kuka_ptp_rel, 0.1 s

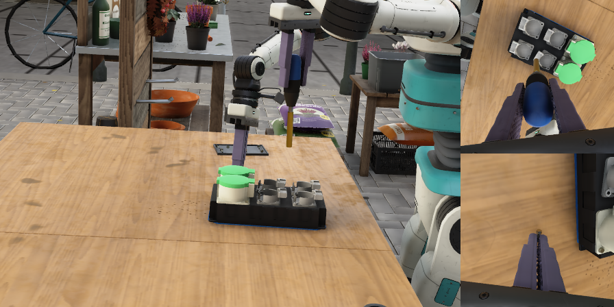R joints 76 14 -102 72 89 -58 68, 511 4 802, 3 26 -97, 18 95 26, 3. L joints 93 42 -75 117 99 -99 25, 390 133 1065, 4 -8 -100, 79 62 -2, 36. Torso joints 403. Base. Camera 337 1789 1363, 10 -96 -27, -99 -12 6

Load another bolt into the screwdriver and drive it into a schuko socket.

R: PTP_REL {A1 -0.87, A2 1.97, A3 0.93, A4 1.52, A5 0.25, A6 1.92, A7 1.89}
R: GRIP(0.0)
L: GRIP(26.3)
